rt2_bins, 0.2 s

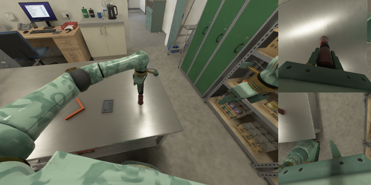R 440 -331 283, 17 8 -98, 43 -90 0, 34. L 550 75 172, 0 0 -100, -98 19 0, 37. Base. Head 10 50. Camera 137 13 625, 63 11 -77, 17 -98 0

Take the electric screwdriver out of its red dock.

0 136 151 113 126 132 157 177 129 128 154 128 128 128 192 128 128 128 128 128
